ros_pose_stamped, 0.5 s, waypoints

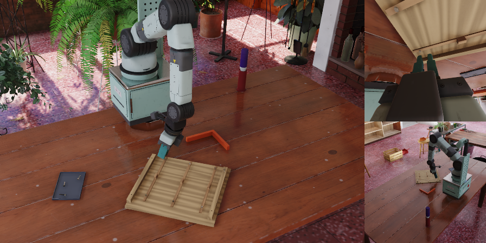R 331 -88 58, -27 -18 -95, 61 -79 -3, 14. Camera 1553 -698 1068, -73 42 -54, 48 88 2
pose: {position: {x: 0.3308, y: -0.0879, z: 0.0585}, orientation: {x: 0.934, y: 0.318, z: -0.159, w: 0.040}}
gripper: {position: 0.0140}

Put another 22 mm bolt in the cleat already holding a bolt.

pose: {position: {x: 0.3300, y: -0.1394, z: 0.0731}, orientation: {x: 0.986, y: 0.143, z: -0.067, w: -0.055}}
gripper: {position: 0.0170}
